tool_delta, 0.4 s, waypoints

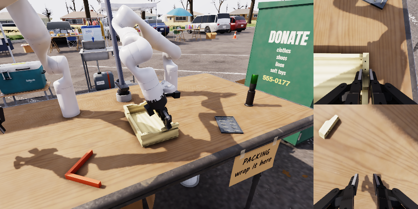R -638 350 546, 14 98 12, 62 -18 77, 34. L 28 375 606, 31 94 14, 40 0 -92, 13. Camera 460, -2 43 90, 100 4 0

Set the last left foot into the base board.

R565430505512500551500 L500500500500500500487
